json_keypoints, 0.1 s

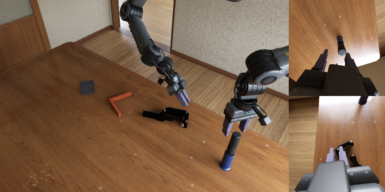R 246 41 861, -10 56 -82, 99 17 0, 17. L 396 319 999, 0 0 -100, -81 58 0, 56. Base. Camera 1037 435 1664, -58 -48 -66, -63 77 0
{"right": {"points": [257.8, -25.9, 959.4, 228.0, 38.4, 860.9, 264.1, 44.5, 860.7]}, "left": {"points": [396.0, 319.9, 1118.9, 365.3, 341.4, 998.8, 426.8, 297.3, 999.0]}, "base": [0.0, 0.0, 0.000]}

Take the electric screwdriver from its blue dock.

{"right": {"points": [257.9, -25.9, 959.4, 228.2, 38.3, 860.8, 264.3, 44.4, 860.7]}, "left": {"points": [381.9, 329.1, 1117.8, 354.6, 354.8, 997.7, 409.2, 302.4, 997.9]}}
